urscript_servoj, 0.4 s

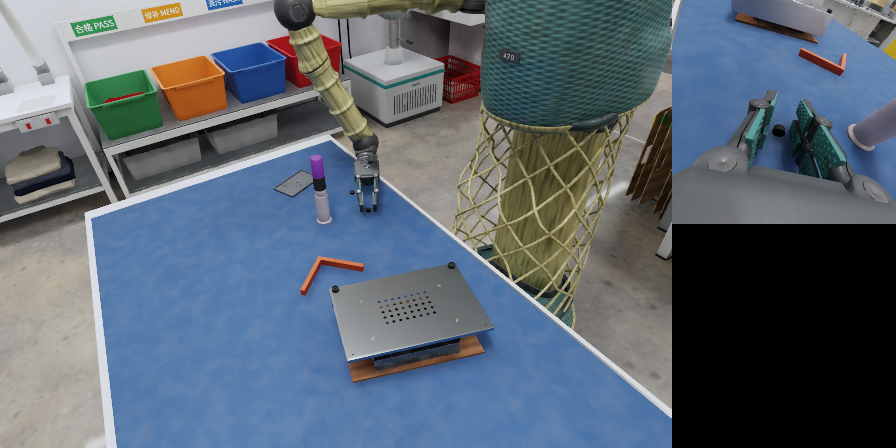R joints 96 23 -5 122 113 -75 -25, 509 -213 34, 56 71 -44, 78 -62 0, 28. Torso joints 778. Base. Camera 1188 669 831, -42 -67 -61, -80 59 -9
servoj([1.6828, 0.4094, -0.0839, 2.1207, 1.9753, -1.3026, -0.4425])
rq_move(192)
set_torso([0.778])
set_base([0.000, 0.000, 0.0000])

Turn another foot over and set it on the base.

servoj([1.8163, 0.2698, -0.1231, 2.2145, 2.1707, -1.0870, -0.4152])
set_torso([0.768])
